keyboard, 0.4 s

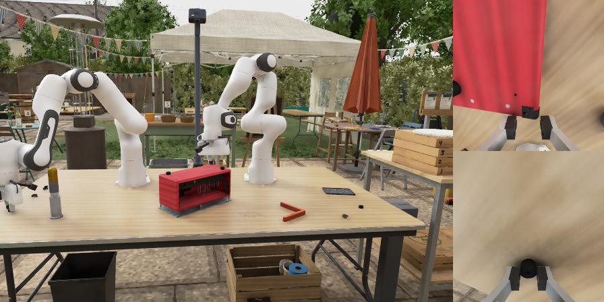R -894 503 1236, 0 100 0, 80 0 -61, 20. L -57 356 1507, 6 98 -19, -70 17 70, 29. Camera 1281, 0 19 98, 100 -2 0

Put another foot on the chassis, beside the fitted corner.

R> d1 r22 w1 x3
